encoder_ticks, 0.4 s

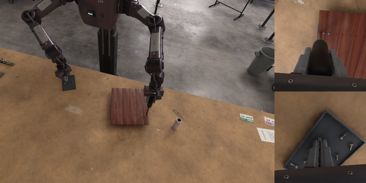R joints 62 36 -91 89 -71 -22 67, 442 -154 15, 0 0 -100, -95 32 0, 2. L joints 100 45 -125 45 -74 24 107, 580 506 199, 2 1 -100, 27 -96 -1, 33. Torso joints 768. Base. Camera 1228 452 1038, -64 -4 -77, -21 97 12
2754,2462,1009,3058,1243,1799,2813,2,3190,2564,630,2563,1207,2316,3267,33,768,0,0,2048

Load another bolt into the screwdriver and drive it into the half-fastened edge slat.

2753,2459,1008,3053,1244,1800,2811,0,3178,2554,628,2543,1214,2325,3262,1,768,0,0,2048
